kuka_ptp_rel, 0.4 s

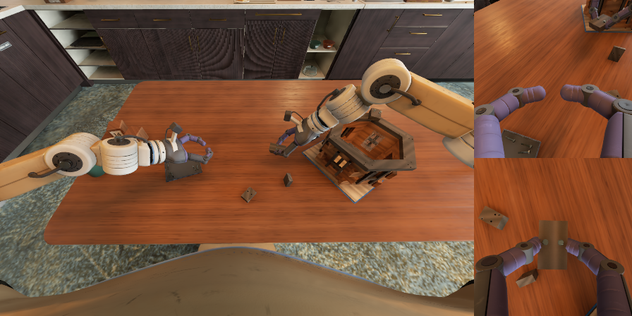R joints 77 38 -72 98 -72 -2 163, 441 -145 145, 15 47 -87, 95 -30 0, 21, tips 0 -19 145, 0 18 145. L joints 51 53 -66 126 -28 -25 164, 419 94 179, 51 -70 -50, -81 -59 0, 15, tips 0 16 130, 0 -16 131. Torso joints 484. Base. Head 0 55. Camera 95 0 582, 57 0 -82, 0 -100 0

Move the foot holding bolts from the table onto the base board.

R: PTP_REL {A1 9.88, A2 5.79, A3 -4.57, A4 -3.15, A5 -1.94, A6 12.27, A7 -7.40}
R: GRIP(5.8)
L: PTP_REL {A1 0.66, A2 0.10, A3 0.18, A4 0.44, A5 -0.71, A6 -0.10, A7 0.94}
L: GRIP(15.9)
SET_torso({t1 -3.6})
